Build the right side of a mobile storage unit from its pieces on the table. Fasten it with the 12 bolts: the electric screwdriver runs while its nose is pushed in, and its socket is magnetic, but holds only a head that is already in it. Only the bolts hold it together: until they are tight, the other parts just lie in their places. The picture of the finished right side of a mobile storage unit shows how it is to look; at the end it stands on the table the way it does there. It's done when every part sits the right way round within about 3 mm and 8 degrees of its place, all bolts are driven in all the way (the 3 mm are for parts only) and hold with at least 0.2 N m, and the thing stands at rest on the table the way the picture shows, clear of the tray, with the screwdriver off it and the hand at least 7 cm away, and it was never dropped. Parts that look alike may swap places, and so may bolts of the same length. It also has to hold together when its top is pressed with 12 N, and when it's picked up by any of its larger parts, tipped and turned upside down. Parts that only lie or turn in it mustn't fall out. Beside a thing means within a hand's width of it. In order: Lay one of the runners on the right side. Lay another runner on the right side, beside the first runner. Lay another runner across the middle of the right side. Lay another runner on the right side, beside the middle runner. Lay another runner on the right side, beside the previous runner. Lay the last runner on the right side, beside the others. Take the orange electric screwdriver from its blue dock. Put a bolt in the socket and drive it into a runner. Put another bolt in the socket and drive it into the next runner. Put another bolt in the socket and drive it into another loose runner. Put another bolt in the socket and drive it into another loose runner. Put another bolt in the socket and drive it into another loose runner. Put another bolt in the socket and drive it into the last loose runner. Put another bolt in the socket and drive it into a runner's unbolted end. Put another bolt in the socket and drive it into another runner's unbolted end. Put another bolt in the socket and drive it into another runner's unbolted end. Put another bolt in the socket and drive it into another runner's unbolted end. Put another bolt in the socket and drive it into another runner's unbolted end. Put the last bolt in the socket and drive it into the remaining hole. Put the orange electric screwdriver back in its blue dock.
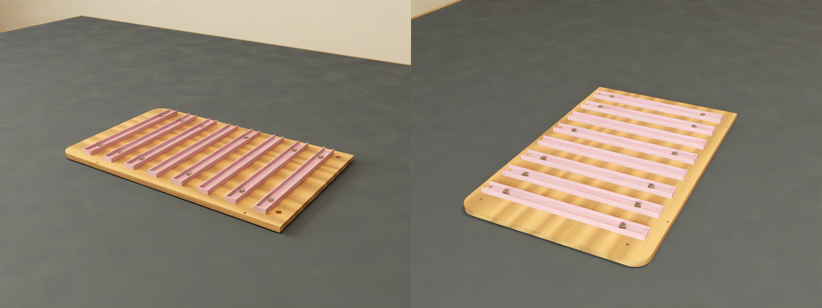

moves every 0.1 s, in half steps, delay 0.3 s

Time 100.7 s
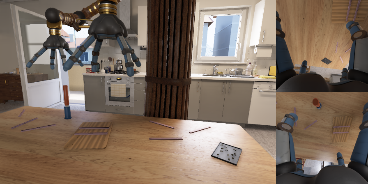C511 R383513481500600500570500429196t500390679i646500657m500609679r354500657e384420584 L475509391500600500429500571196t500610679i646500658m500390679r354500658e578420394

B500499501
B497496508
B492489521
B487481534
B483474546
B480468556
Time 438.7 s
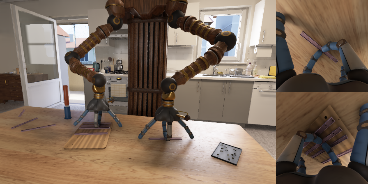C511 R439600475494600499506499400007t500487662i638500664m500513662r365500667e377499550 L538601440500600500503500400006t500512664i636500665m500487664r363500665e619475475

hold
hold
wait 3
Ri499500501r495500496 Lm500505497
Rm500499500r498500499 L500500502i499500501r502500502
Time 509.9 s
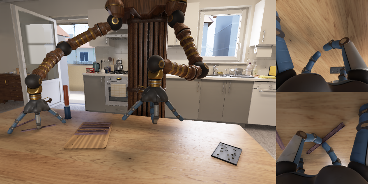C511 R352602469500600500555500417007t500487663i637500665m500513663r363500665e359480560 L520575434500600500495500600019t500519663i646500657m500481663r360500663e599516503

hold
hold
hold
hold
hold
hold
hold
hold
hold
hold
hold
Rm499498499
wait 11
Ri499500501m499497498
R502496502i498500502r502500501
R502494502i496500502r503500502
R502488502i498500502r503500503
R502478500r503500502
R504468500500498500500i498500501m500496498
R510460499500492500500i502500499
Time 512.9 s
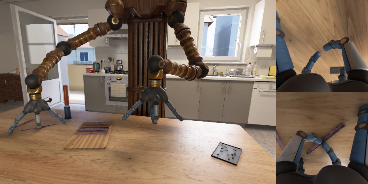C511 R352601469500600500555500417007t500487663i634500667m500513663r365500666e358479561 L520575434500600500495500600019t500519663i646500657m500481663r360500663e599516503

R523468494500482500500e491480491
R535484491500472500500
R541494488500466500500
R541494488500464498500r500500501
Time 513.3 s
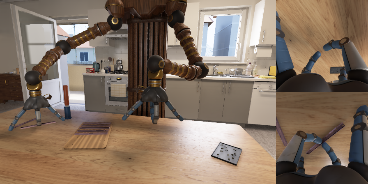C511 R354594469500600500559500419007t500487663i632500669m500513664r368500668e356475562 L520575434500600500495500600019t500519663i646500657m500481663r360500663e599516503

R541496488500464498500
R543496490500466500500e507492470
R545496488500466500500r501500500
R543496486500464500500r499500499
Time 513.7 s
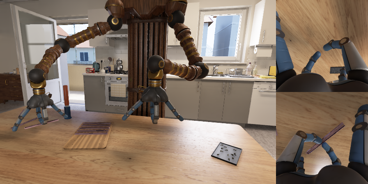C511 R362593466500600500578500438007t500487663i635500667m500513664r367500668e356474558 L520575434500600500495500600019t500519663i646500657m500481663r360500663e599516503

R542498484500464500500r499500499
R541498486500466500500r500500499
R541498486500466500500r501500500
R541496486500464500500
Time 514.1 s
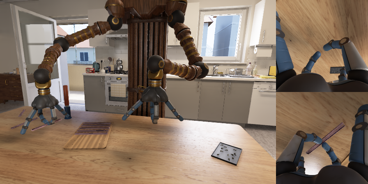C511 R372593463500600500592500461007t500487663i635500667m500513664r368500668e357473553 L520575434500600500495500600019t500519663i646500657m500481663r360500663e599516503

R541496488500464500500m500496497e511492465
R543496488500466500500
R543498488500466500500
R545498488500464500500
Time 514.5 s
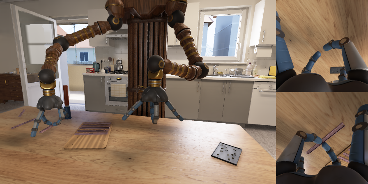C511 R381593459500600500599500488007t500487663i635500667m500513664r369500668e359471547 L520575434500600500495500600019t500519663i646500657m500481663r360500663e599516503

R541496488500464500500
R539496487500466500500
R539498487500466500500e515494465
R541498486498464500500
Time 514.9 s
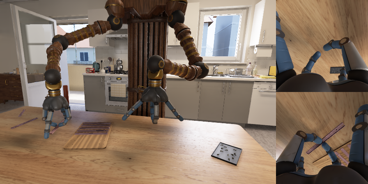C511 R390593456500600500599500516007t500487663i635500667m500513664r369500668e362470541 L520575434500600500495500600019t500519663i646500657m500481663r360500663e599516503

R541496486498464500500
R543494486500466500500
R543496488500466500500
R543498488500466500500
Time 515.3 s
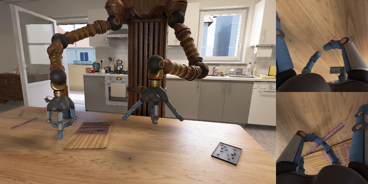C511 R400593452500600500589500546007t500487663i635500667m500513664r369500668e364469535 L520575434500600500495500600019t500519663i646500657m500481663r360500663e599516503

R541498488500464500500e523496464
R541496488500464500500
R541496490500466500500
R541498490500466498500
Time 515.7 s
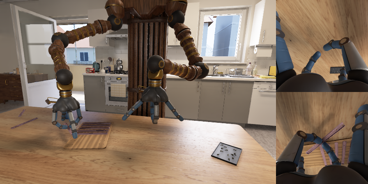C511 R409593449500600500573500568007t500487663i635500667m500513664r369500668e368468528 L520575434500600500495500600019t500519663i646500657m500481663r360500663e599516503

R541498490500464498500
R541498490500464500500 L502498502
R541498488498466500500e527494464
R541496488498466500500
